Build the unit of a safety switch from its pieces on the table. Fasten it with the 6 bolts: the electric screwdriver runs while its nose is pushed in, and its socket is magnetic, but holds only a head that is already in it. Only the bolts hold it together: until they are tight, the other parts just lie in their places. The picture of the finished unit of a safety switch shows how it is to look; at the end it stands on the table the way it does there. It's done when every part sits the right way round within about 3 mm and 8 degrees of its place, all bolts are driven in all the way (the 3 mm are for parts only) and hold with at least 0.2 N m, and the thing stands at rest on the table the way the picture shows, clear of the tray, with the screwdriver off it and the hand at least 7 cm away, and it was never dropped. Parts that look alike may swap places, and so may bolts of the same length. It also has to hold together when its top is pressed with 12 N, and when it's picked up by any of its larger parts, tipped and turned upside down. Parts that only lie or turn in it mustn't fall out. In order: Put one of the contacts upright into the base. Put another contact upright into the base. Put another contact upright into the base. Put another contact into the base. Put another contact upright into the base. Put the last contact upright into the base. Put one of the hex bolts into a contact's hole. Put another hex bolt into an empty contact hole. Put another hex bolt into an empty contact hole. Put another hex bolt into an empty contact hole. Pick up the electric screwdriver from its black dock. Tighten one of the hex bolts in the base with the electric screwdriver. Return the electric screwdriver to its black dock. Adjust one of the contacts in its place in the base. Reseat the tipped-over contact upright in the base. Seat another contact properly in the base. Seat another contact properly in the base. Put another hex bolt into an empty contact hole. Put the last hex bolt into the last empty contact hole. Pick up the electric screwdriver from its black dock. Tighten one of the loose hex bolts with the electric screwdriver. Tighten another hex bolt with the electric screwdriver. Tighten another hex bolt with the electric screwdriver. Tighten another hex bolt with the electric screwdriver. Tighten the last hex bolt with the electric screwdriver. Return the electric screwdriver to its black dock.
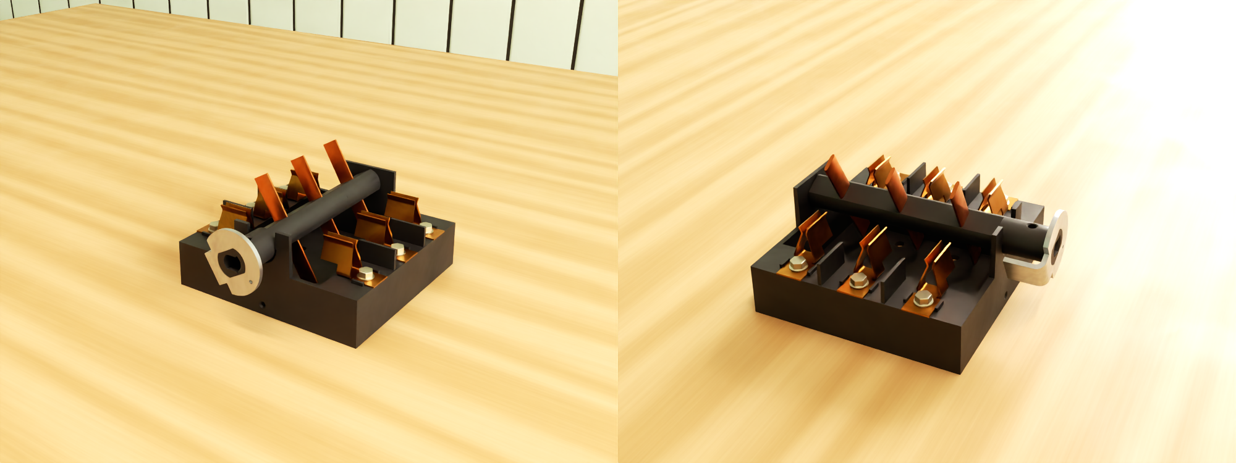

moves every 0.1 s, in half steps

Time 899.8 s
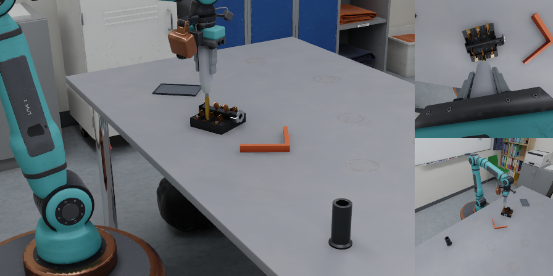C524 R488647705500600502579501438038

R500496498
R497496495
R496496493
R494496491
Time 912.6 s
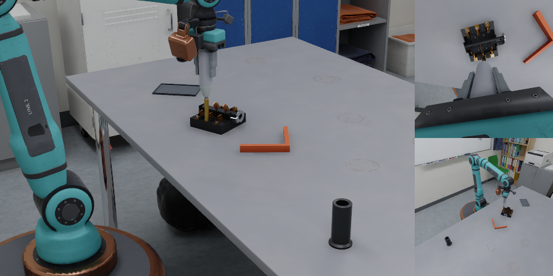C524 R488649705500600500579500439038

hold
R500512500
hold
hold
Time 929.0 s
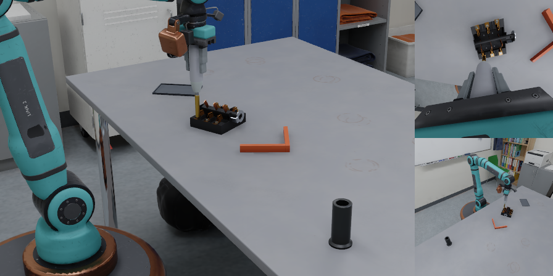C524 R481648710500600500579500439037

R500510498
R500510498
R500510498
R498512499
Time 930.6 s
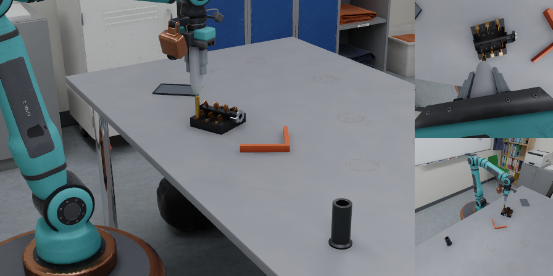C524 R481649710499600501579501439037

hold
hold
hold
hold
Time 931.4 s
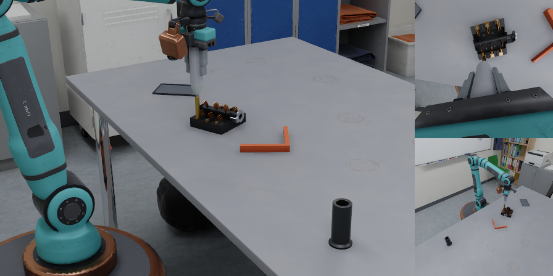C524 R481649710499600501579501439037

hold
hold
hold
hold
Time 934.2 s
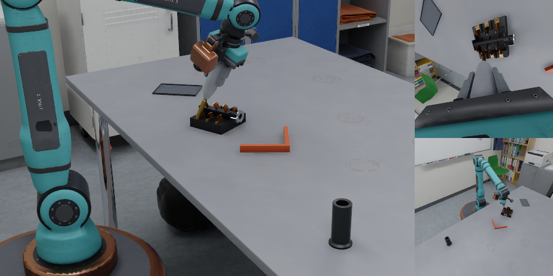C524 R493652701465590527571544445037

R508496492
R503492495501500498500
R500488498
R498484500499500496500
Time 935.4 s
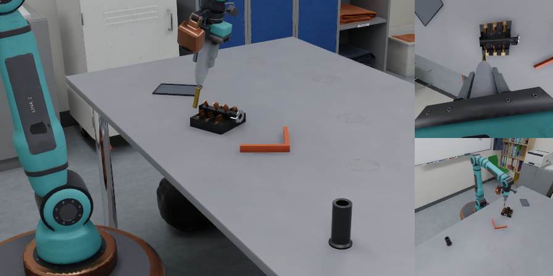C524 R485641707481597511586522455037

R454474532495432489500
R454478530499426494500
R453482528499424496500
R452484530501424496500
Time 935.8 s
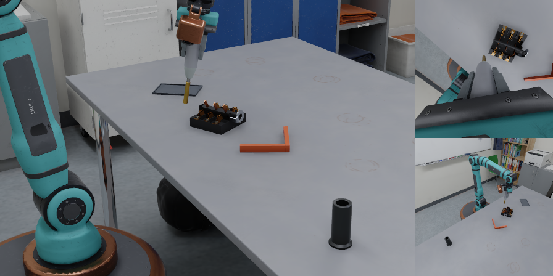C524 R478638713482598502598518496037

R458486531501424496500
R469488532501422496500
R482490537503422495500
R498492542503422495500
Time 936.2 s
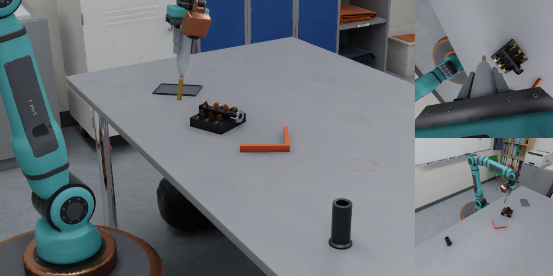C524 R473636718485599495592515536037

R510494543503424495500
R521494544503424495500
R527494543505424495500
R531496542505422497500
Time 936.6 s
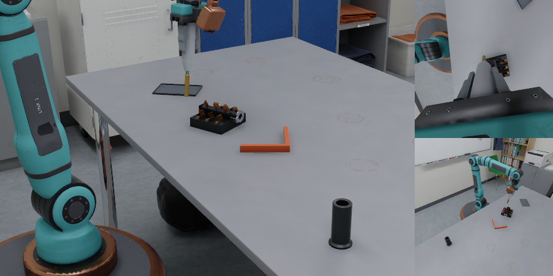C524 R476636726491599492567512573037

R532494539505422497500
R534492537505422497500
R534492537506424499500
R533494535506424499500
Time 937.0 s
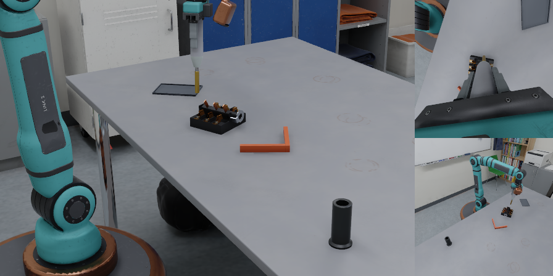C524 R481636732496600492527508596037

R535494533506424499500
R535498524506424499500
R537500516506426501500
R541502507506426501500
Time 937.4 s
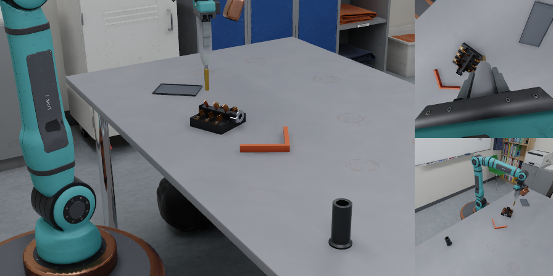C524 R488636738500600496476504597037

R545504497506424501500
R547506491504424501500
R544508487504426501500
R539514484504436501500
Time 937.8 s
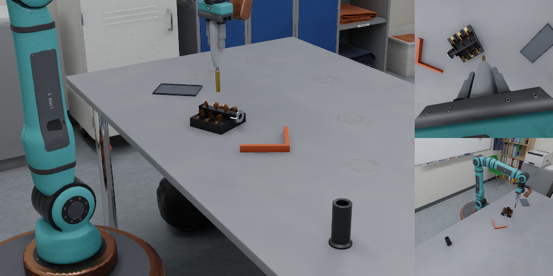C524 R496638737500600498441501580037

R529520485502448501500
R517524484502464501500
R505522486500478502500
R497516488
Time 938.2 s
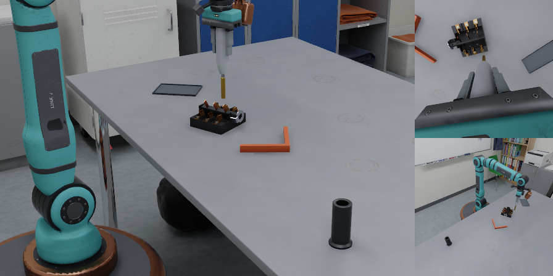C524 R500643734499600500422499562037

R496508493
R497502495
hold
hold
hold
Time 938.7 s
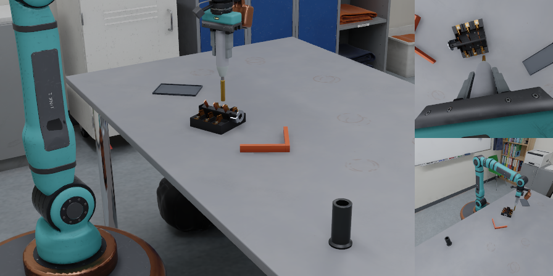C524 R500644733499600500421499562037

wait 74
R496496499
R491496498
R486498495
R484500492
R483502490
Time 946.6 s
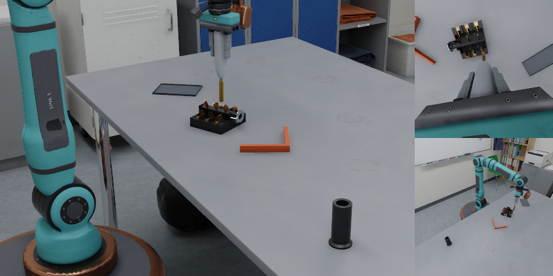C524 R498645732499600500421499562037

R485500491
R490498494
R495500497
R498502499
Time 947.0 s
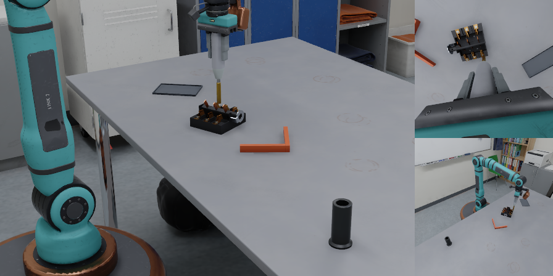C524 R497645731499600500421499562037

R497502497
R497500497
R499500496
hold
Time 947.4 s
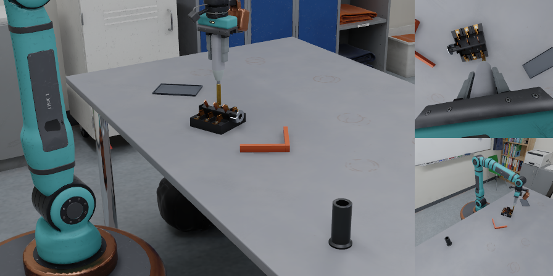C524 R497647731499600500421499562037

hold
R497496497
R497496495
R496496493
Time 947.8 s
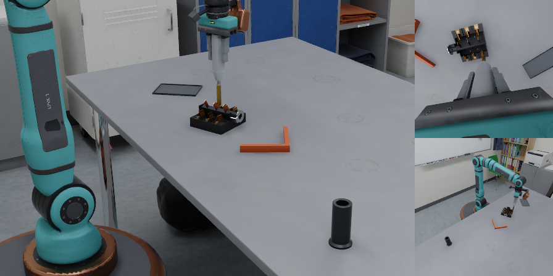C524 R497647731499600500421499562037

hold
R499498494
R499498494
R499498494498500499500
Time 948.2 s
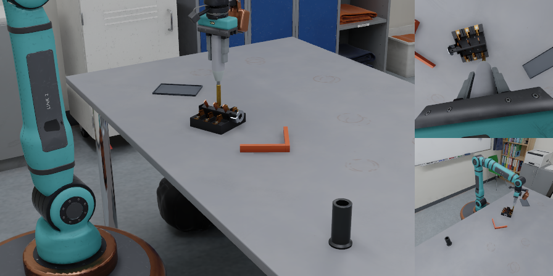C524 R497647730499600501421498562037

R499500496
hold
R500504498
R500506498
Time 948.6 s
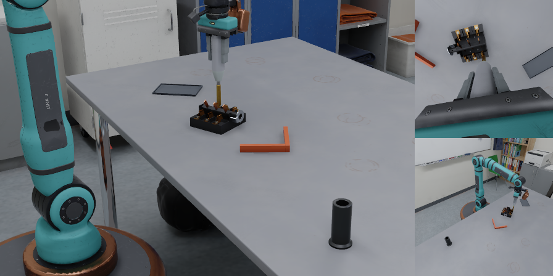C524 R497647730499600501421498562037

hold
hold
R499502496
hold
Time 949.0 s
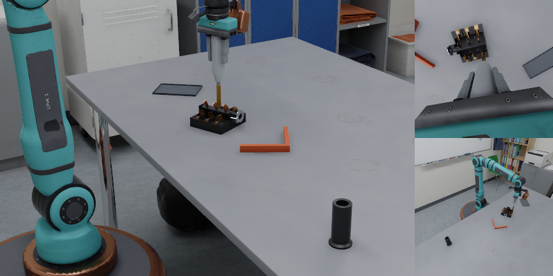C524 R497647730499600501421498562037

R499500496
R500498498
hold
hold
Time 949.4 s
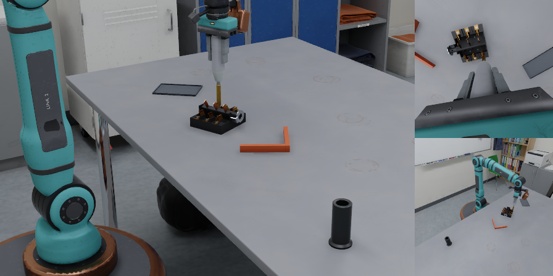C524 R497647730499600501421498562037

hold
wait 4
R498498499
R498496499
R500496498
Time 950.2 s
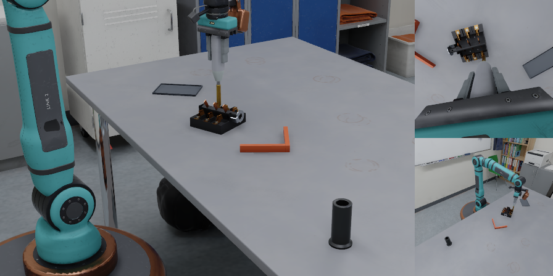C524 R496647730499600501421499562037

R501498496
R502498493
R500496492
R501496494
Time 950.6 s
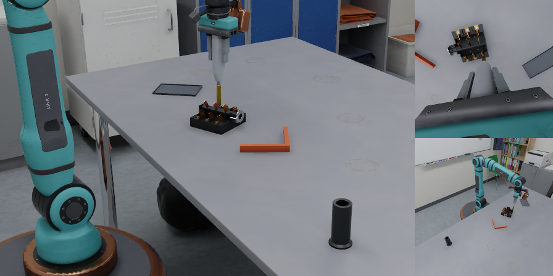C524 R497647730498600501421498562037

R499494496
R500492498
R500492498
hold
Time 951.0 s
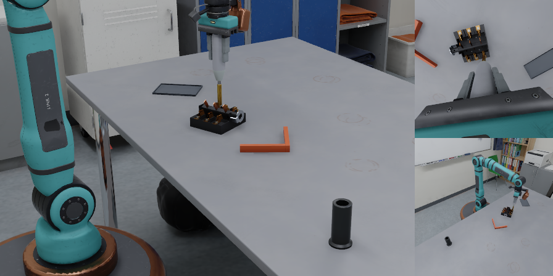C524 R497646729499600499421500562037

hold
hold
hold
hold
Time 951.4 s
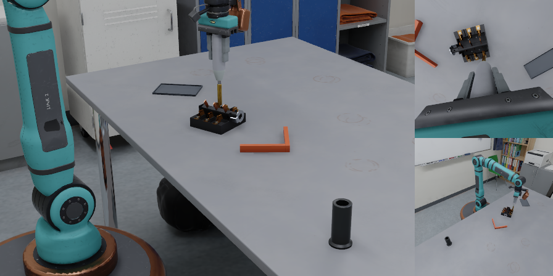C524 R497646729499600499421500562037

hold
R498494499
R498492499
R500488498
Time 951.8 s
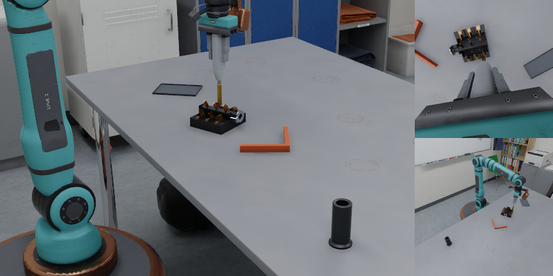C524 R497646729499600500421500562037

R500486500
R498484500
R498484500
R498486500
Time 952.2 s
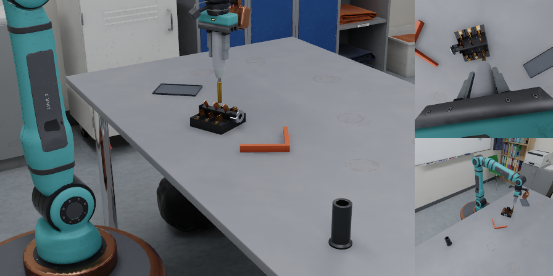C524 R497644729499600499421500562037

R500488502
R504490507
R507492513
R510492516
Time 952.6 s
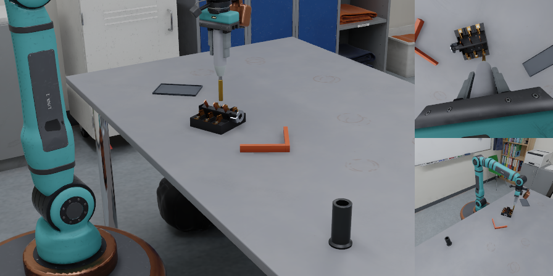C524 R498643731499600500421500562037

R508494515
R505494511
hold
hold
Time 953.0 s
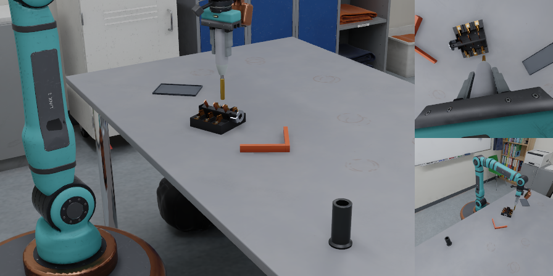C524 R499643733499600499421500562037

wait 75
R498496499
R496498499
R490502500
R484506500
R479508499
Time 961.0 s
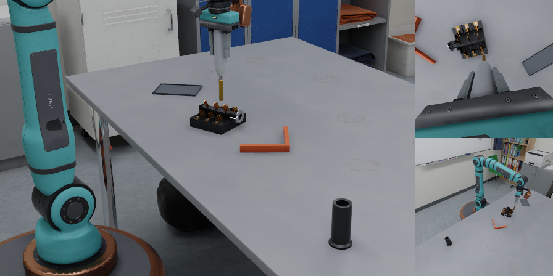C524 R498644733499600499421500562037

R481510498
R485508499
R492506500
R495502497
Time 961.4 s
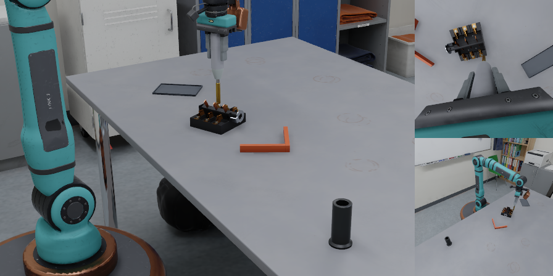C524 R496646733499600500421500562037

R499498496
R499496494
R501494494
hold
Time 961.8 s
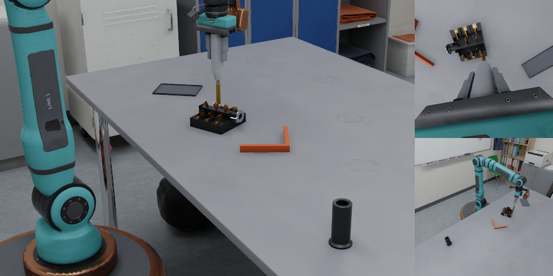C524 R496646732499600500421499562037

R499496494
R499496494
hold
R499498494
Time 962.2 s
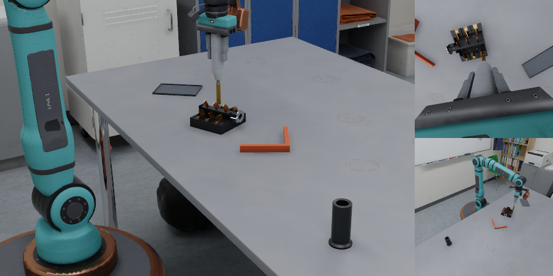C524 R496646732499600500421499562037

R499498494
R498498492
hold
R499498494
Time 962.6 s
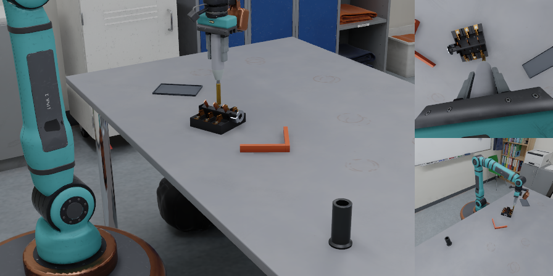C524 R496646731499600500421500562037

R499498494
R499500494
hold
R499498494
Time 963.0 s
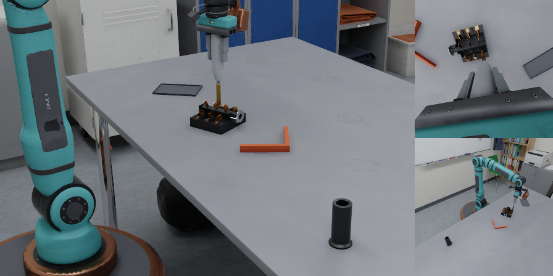C524 R496646730499600500421499562037

R499498494
R501498494
hold
R499498496
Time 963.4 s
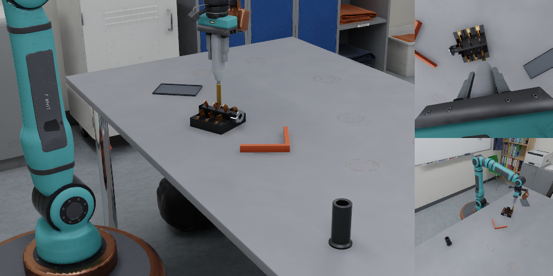C524 R497646729499600500421499562037

hold
hold
hold
hold
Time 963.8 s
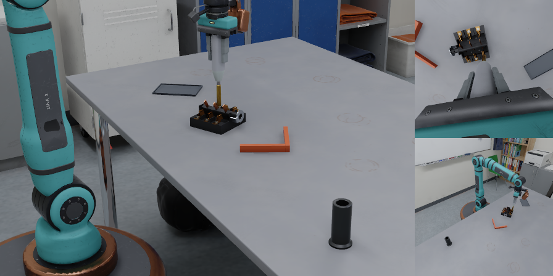C524 R497647729499600499421500562037

hold
hold
hold
hold
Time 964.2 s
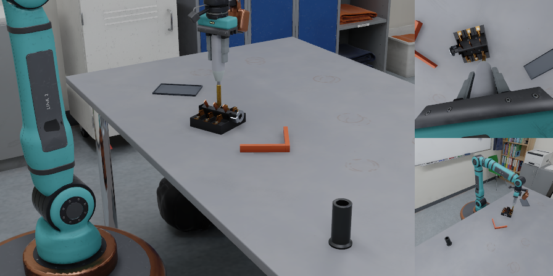C524 R497646729499600499421500562037

hold
hold
hold
hold
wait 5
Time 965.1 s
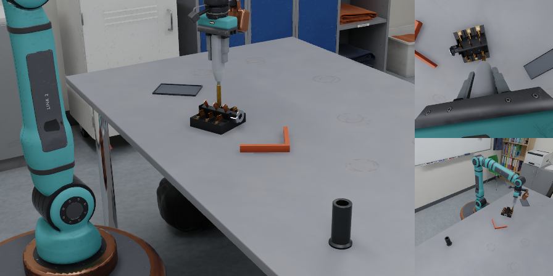C524 R497646729499600499421500562037

hold
hold
hold
hold
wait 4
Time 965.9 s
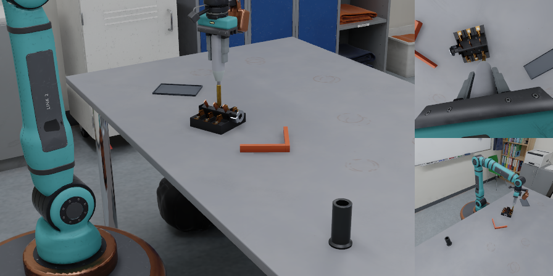C524 R497646729499600499421500562037

hold
hold
hold
hold
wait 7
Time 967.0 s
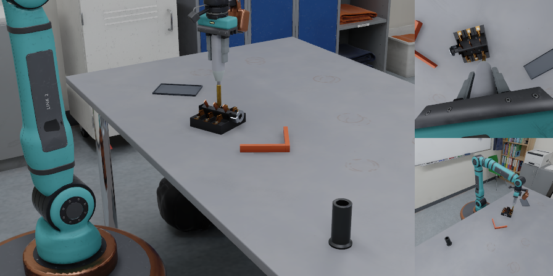C524 R497646729499600499421500562037

hold
hold
hold
hold
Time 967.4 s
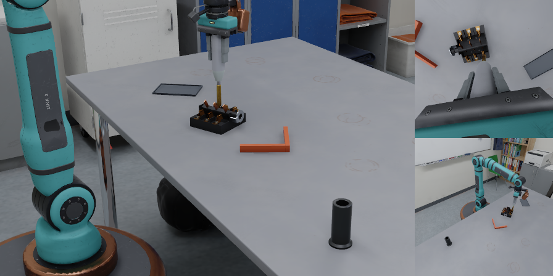C524 R497646729499600499421500562037

hold
hold
hold
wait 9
R498498500
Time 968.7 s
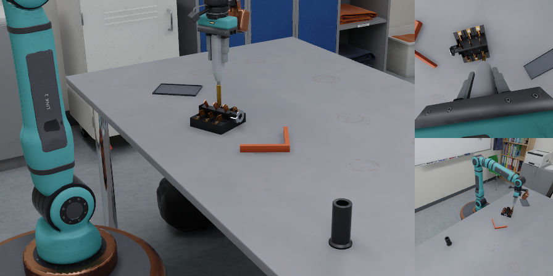C524 R497646729499600499421500562037

hold
hold
R499498502
hold
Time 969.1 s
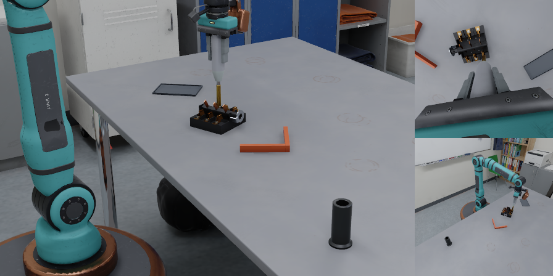C524 R497647729499600499421500562037

R498500500
R500504500
hold
R498504500
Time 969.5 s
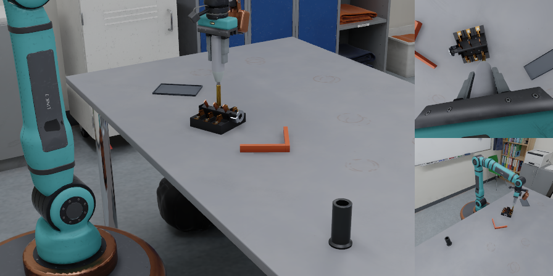C524 R497647730499600499421500562037

R498504500
hold
R500500500
R500498500
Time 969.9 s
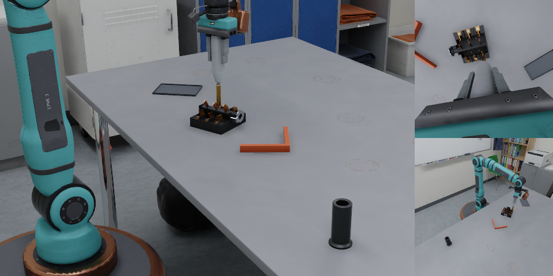C524 R496647730499600499421500562037

hold
R500498500
hold
hold
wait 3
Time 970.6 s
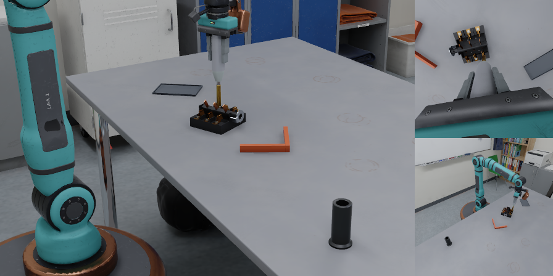C524 R497647730498600499421500562037

hold
R498498500
R498496499
R498496500
